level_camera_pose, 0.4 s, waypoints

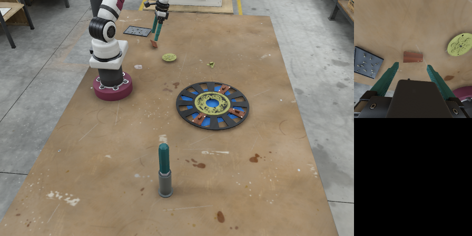R -117 733 1415, -28 96 -7, 22 0 -98, 79. Camera 1563, 0 69 72, 100 0 0
R471683604472596493522500402079

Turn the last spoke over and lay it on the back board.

R467694603503600500525500403079
